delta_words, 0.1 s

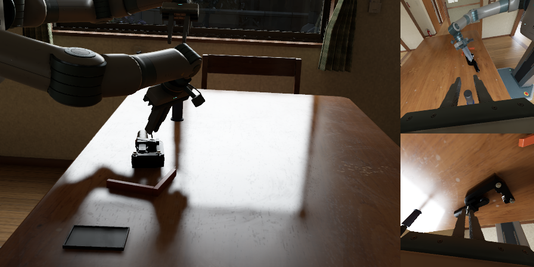R -120 414 1285, -34 83 44, -68 10 -72, 11. L -71 204 1624, -3 59 -80, -100 0 4, 38. Base. Camera 490, 1 31 95, 100 -4 0

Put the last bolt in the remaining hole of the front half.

R right 1 down 3 away 1 tipnear 1 tipleft 1 close 11 L right 0 B500500500
